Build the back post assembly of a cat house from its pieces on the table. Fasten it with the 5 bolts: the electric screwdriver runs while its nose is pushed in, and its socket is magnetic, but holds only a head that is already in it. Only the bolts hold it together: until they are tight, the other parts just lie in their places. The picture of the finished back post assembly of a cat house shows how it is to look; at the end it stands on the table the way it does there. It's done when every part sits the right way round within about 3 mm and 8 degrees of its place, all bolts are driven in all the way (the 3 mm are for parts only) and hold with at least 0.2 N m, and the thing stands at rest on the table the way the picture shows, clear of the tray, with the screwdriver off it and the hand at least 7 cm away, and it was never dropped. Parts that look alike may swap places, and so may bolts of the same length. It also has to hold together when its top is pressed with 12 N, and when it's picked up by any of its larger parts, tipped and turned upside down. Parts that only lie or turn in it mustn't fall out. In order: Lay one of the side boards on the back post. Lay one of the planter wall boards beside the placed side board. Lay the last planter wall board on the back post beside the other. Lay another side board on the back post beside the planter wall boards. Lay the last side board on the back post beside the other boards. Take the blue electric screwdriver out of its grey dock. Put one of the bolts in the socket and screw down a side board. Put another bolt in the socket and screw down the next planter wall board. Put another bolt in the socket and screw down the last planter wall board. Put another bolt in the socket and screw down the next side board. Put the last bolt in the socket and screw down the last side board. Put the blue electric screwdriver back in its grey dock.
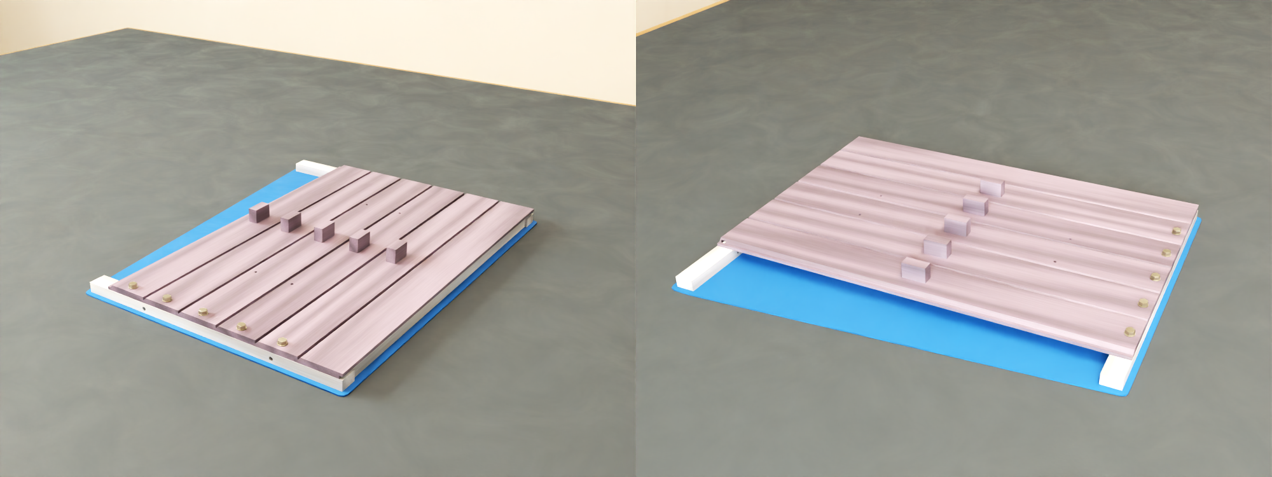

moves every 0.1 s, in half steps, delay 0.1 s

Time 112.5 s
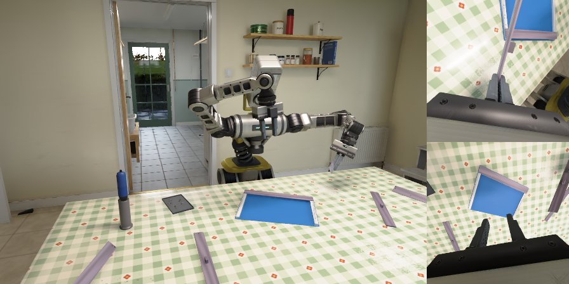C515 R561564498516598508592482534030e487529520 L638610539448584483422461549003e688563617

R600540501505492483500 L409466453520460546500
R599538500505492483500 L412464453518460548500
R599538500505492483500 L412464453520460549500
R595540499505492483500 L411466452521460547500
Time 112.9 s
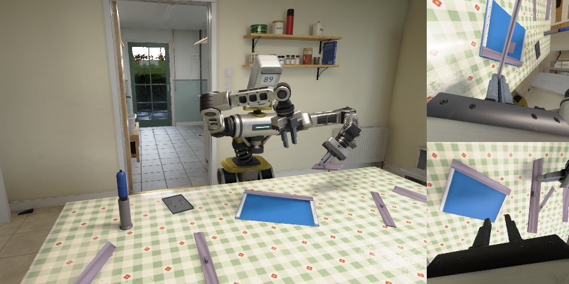C515 R582573498527595514587470538030e500533515 L619603529428565477431430518003e688558607

R586542499505492486500e558528486 L408466452520460546500
R564546502504496490500 L412468453518460545500
R540550507500498494500 L422470454518464542500
R523544508 L441476464514472532500
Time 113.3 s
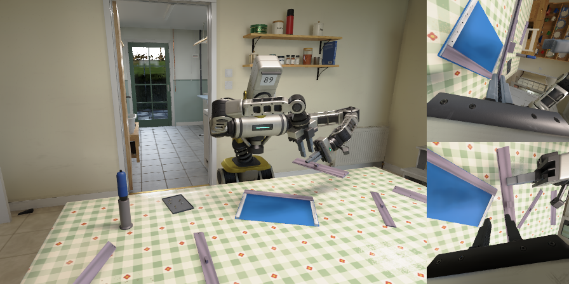C515 R596583499533593517583463541030e510539512 L600597520418545465456411490003e686557596

R514534505 L461484474508482521500
R509518503 L483492486503490511500
R501506501
hold
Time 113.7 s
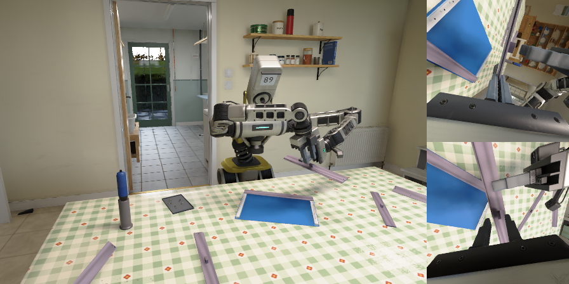C515 R598587500534593517583462541030e511541511 L595595516417538460466408482003e686557592

hold
hold
hold
R500500500
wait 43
R504504501
R510510501503500500500
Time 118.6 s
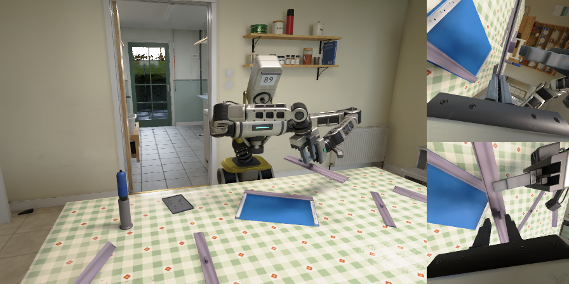C515 R598587500534593517583462541030e511541511 L595595516417538459466408483003e686557592

R513520501
R513526504
R510524504
R509520503
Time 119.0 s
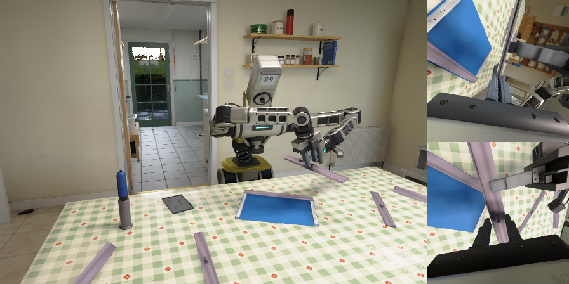C515 R601592500534592518583462540030e513544510 L595595516417538459466408483003e686557592

R504512501
R501506501
hold
R500500500500500500470
hold
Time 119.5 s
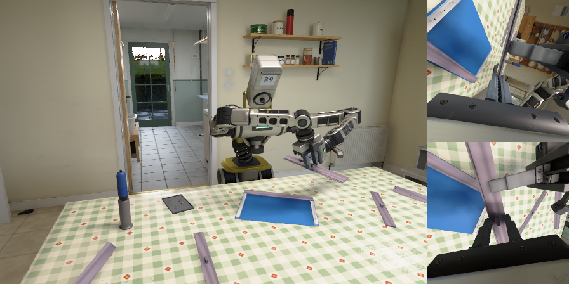C515 R602594501534592518583462540030e514544510 L595595516417538459466408483003e686557592

hold
hold
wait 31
L500500500500500500518
hold
